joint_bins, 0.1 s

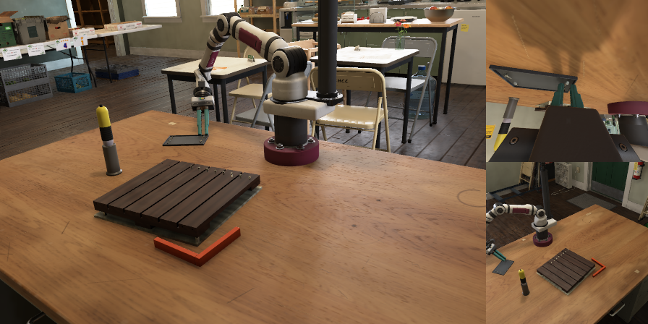R joints 105 65 74 -4 97 -5, 7 -369 23, 56 44 -71, -61 79 1, 12. Camera 1049 673 506, -71 -59 -38, -62 78 -7

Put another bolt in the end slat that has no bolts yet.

127 129 126 128 129 128 39
